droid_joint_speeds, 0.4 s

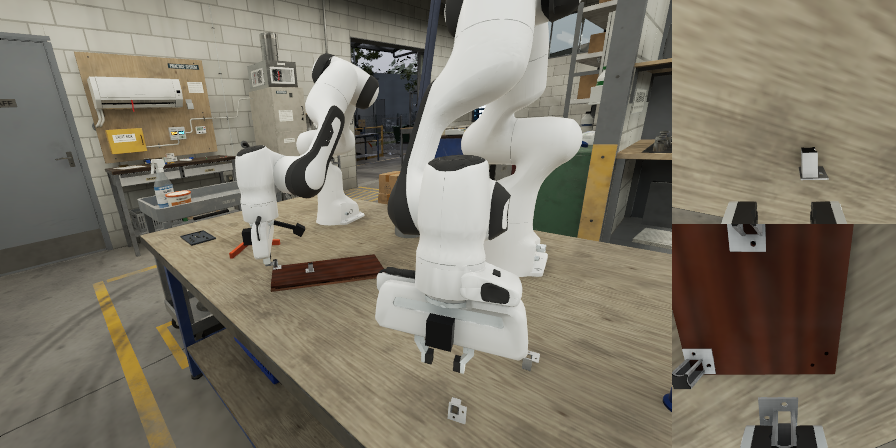R joints 80 43 -49 117 48 44 35, 554 -54 840, 0 0 -100, 56 83 0, 12. L joints -9 22 -3 137 1 15 8, 569 472 833, 11 4 -99, -34 94 0, 30. Camera 923 667 1168, -62 -72 -30, -74 67 -7

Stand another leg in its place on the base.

[-0.04, 0.18, 0.06, -0.23, 0.06, 0.07, 0.08, 0.89, 0.00, 0.00, 0.00, 0.00, 0.00, 0.00, 0.00, 0.62]
